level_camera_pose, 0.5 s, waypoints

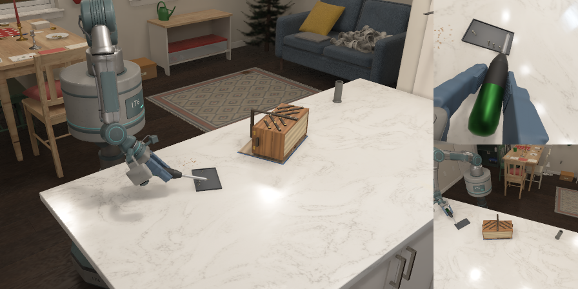R -185 840 1343, 65 75 10, 16 -1 -99, 36. Base. Camera 1674, -1 47 88, 100 1 0
R454710586565575510516499401036 B500500500

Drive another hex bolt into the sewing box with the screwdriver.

R475684591563576515558467425000
